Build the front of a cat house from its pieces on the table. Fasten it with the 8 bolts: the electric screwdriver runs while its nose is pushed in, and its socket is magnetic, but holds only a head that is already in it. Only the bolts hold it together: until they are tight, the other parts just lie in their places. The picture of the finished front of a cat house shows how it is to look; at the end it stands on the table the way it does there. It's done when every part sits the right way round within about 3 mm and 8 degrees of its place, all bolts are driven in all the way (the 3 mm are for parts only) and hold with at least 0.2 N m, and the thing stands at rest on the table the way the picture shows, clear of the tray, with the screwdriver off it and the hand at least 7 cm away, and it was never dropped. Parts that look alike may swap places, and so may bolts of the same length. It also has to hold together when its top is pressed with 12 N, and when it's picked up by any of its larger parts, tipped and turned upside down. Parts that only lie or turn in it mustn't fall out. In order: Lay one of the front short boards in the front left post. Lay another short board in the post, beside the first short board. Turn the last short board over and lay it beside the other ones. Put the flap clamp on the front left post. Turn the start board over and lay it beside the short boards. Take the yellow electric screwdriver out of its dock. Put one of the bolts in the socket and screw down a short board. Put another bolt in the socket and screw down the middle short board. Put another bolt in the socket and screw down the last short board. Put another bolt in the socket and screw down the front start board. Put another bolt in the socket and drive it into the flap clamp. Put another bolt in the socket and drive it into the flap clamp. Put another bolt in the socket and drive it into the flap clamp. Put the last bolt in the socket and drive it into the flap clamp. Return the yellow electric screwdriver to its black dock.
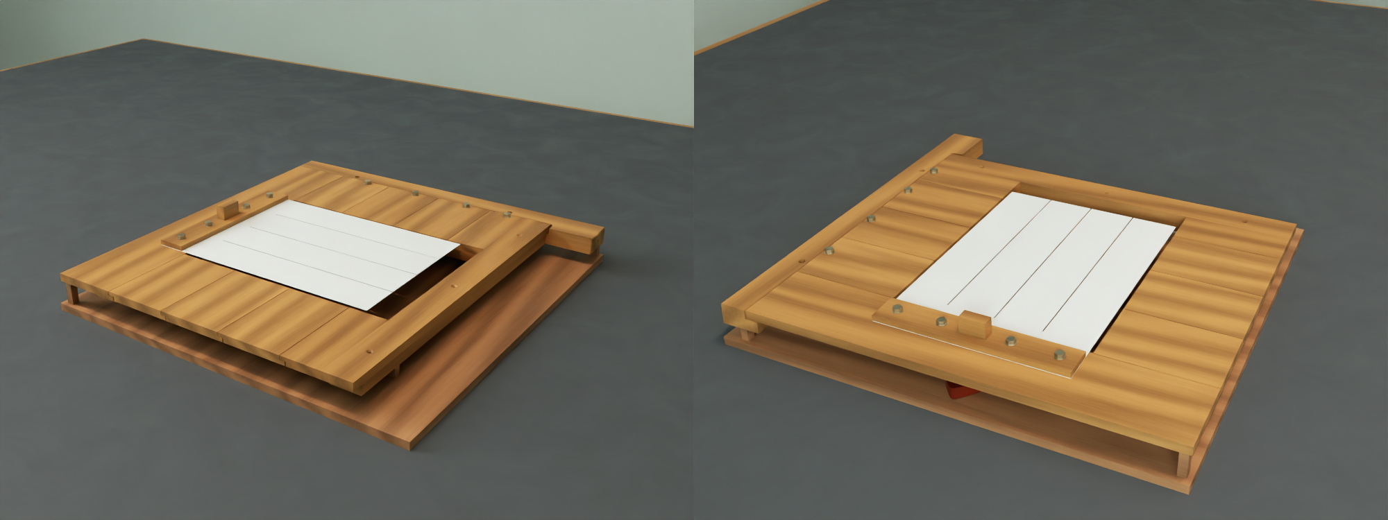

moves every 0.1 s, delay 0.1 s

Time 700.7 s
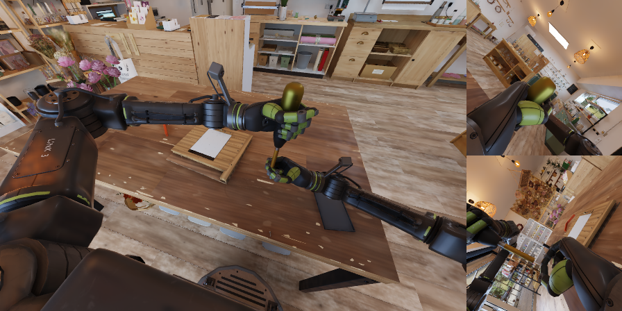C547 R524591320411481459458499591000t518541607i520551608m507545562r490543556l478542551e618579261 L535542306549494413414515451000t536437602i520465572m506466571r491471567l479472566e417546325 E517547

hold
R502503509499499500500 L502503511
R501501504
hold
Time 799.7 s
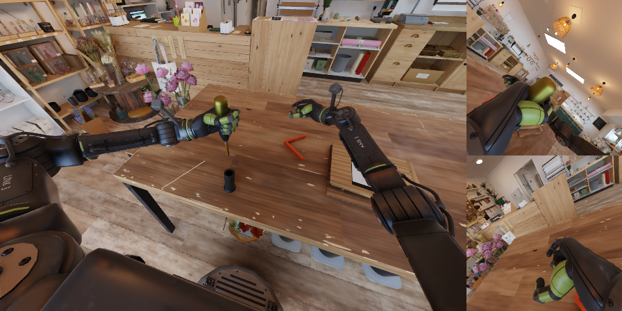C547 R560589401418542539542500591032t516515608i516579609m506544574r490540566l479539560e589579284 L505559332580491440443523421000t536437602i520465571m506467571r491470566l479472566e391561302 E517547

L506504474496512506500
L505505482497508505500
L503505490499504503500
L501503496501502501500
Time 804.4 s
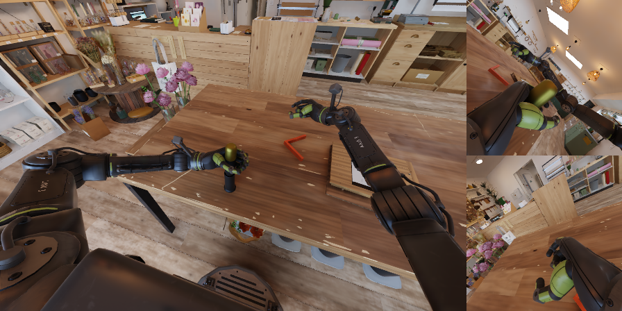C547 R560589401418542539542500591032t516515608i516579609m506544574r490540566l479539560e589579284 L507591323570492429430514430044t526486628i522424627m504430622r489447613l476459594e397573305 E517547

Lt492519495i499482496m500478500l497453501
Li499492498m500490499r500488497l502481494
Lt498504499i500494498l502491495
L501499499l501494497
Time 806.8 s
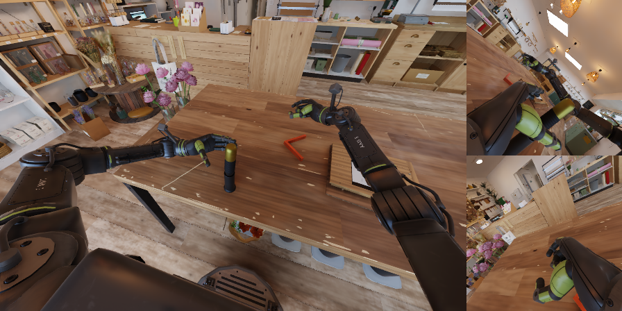C547 R560589401418542539542500591032t516515608i516579609m506544574r490540566l479539560e589579284 L490592341570492429430514430096t515512623i521394624m504394626r487393621l472397603e397571306 E517547

hold
hold
hold
hold
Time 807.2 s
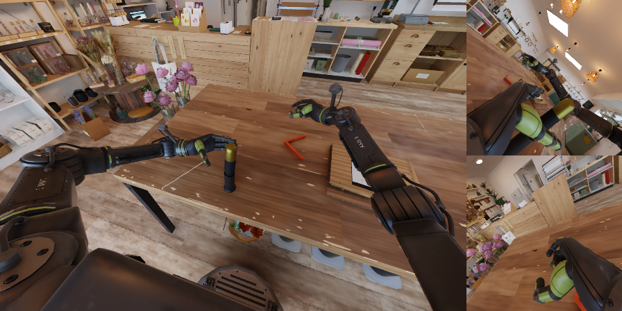C547 R560589401418542539542500591032t516515608i516579609m506544574r490540566l479539560e589579284 L490592341570492429430514430096t515512623i521394624m504394626r487393621l472397603e397571306 E517547

done
